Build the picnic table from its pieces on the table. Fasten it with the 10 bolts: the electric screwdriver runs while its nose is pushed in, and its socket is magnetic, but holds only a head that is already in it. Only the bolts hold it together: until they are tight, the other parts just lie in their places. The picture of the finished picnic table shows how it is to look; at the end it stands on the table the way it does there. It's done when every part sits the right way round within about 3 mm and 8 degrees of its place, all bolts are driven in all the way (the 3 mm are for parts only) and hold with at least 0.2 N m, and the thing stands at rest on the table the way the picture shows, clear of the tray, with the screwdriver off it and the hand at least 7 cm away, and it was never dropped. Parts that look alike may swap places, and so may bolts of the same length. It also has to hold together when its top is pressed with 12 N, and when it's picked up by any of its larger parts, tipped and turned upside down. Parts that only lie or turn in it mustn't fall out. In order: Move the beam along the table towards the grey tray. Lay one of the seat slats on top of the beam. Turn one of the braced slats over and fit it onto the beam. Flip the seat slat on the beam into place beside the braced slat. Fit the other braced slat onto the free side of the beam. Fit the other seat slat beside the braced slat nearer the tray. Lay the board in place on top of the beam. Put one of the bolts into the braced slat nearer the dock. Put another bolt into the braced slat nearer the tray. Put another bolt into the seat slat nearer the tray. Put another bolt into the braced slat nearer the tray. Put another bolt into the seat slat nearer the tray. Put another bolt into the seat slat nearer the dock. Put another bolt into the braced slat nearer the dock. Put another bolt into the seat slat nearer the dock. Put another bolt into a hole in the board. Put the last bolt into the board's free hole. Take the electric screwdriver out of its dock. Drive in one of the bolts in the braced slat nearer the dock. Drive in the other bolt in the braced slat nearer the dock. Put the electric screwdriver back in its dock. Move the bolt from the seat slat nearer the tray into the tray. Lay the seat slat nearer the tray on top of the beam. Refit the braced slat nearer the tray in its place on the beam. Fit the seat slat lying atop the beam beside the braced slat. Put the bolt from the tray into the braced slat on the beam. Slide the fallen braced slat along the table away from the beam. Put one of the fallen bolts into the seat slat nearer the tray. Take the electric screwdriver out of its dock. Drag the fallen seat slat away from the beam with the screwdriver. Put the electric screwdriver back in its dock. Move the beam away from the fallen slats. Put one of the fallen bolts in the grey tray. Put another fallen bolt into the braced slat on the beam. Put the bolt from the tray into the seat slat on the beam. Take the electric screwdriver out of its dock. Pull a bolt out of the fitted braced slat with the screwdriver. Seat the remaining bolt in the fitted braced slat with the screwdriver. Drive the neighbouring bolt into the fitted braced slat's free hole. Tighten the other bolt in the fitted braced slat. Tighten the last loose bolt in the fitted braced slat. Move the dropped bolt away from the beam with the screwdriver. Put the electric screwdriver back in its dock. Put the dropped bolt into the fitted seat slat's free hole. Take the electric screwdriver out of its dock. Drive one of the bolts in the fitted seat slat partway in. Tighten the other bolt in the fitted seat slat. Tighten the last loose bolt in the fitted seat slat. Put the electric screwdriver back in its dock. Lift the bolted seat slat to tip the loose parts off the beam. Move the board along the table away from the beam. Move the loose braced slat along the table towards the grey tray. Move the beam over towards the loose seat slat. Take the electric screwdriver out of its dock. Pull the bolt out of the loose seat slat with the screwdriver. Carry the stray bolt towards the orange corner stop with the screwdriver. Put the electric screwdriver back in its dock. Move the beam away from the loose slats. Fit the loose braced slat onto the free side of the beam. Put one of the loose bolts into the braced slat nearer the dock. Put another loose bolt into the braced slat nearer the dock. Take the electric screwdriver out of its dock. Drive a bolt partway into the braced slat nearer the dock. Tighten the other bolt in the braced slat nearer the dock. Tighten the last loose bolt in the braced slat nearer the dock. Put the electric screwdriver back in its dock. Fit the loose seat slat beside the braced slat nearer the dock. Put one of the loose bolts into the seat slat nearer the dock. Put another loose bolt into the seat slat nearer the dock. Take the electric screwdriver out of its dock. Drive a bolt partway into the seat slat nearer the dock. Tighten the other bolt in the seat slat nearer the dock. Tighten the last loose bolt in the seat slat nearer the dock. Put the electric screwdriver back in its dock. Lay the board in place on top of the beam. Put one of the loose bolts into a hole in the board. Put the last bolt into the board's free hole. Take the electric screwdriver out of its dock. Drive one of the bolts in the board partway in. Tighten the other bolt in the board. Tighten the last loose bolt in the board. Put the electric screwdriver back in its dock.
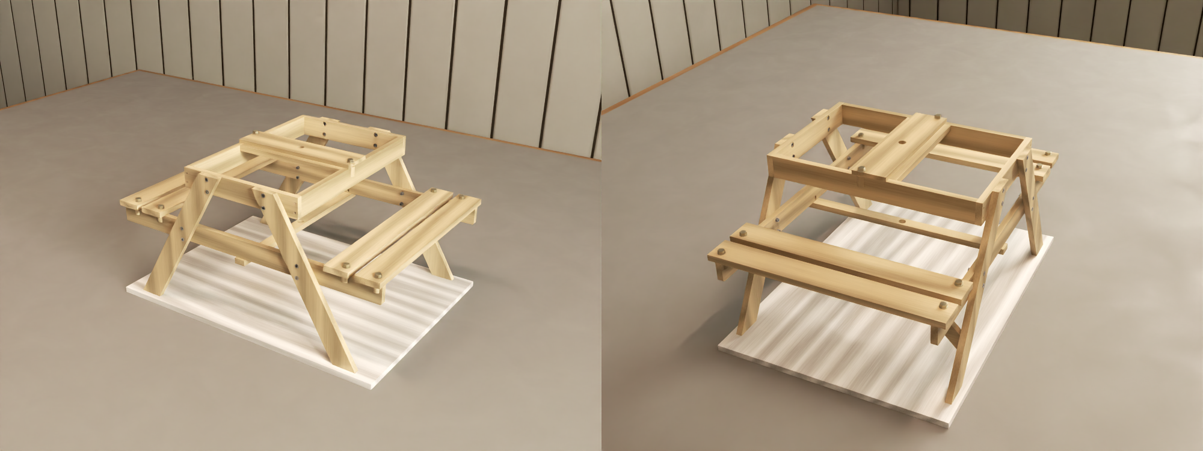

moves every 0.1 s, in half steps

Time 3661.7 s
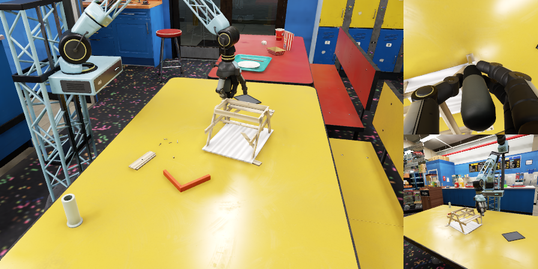C530 R529641601504600504576495564023t500478675i530519678m500525678r470595676e444498633

R492498498499576502500
R491498500499576502500
R492496498500578500500
R491494500500578500500e494514549
R490496502500566500500
